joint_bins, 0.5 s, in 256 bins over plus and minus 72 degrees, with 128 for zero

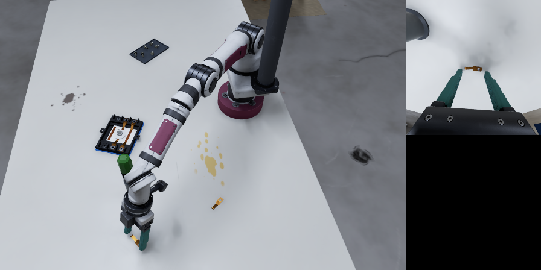R joints -51 74 39 -21 62 0, 402 481 789, 20 16 -97, -60 80 1, 54. Camera 275 837 1661, -10 -61 -78, -99 15 1

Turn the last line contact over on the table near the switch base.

128 131 127 129 126 128 172
